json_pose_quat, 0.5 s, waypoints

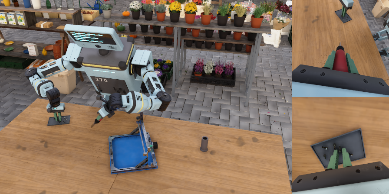R 377 -281 16, -1 0 -100, 33 -94 0, 14. L 496 112 193, -21 -61 -76, -94 33 -1, 31. Base. Camera 1747 778 1190, -81 -25 -53, -28 96 -2
{"right": {"position": [0.377, -0.281, 0.016], "rotation": [0.001, 0.986, 0.167, -0.005], "gripper": 0.014}, "left": {"position": [0.496, 0.112, 0.193], "rotation": [0.279, 0.541, -0.768, 0.200], "gripper": 0.031}, "base": [0.000, 0.000, 0.000]}

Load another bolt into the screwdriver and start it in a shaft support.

{"right": {"position": [0.372, -0.282, 0.016], "gripper": 0.000}, "left": {"position": [0.496, 0.112, 0.194], "rotation": [0.280, 0.541, -0.768, 0.201], "gripper": 0.000}}
